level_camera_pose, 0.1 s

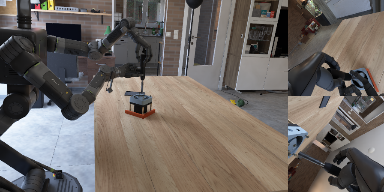R 0 297 1343, 100 -1 -5, 5 -2 100, 44, tips 15 18 124, 23 75 125, 6 77 125, -10 41 63, -22 39 56. L 6 218 1339, 1 100 1, -95 1 31, 24, tips 14 -25 124, 23 -60 124, 6 -67 125, -10 -43 56, -22 -42 50. Base. Camera 536, 2 31 95, 100 -5 0
R500574586600499495505498600044t500500500i500500500m500500500r500500500l500500500 L501555585501600501405501531024t500500500i500500500m500500500r500500500l500500500 B500500500

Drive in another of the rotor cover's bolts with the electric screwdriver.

R500574586600499495505499600043m500499500r500500503l501500501 L501554585501600501405501531008t501481494i499502499m500515494
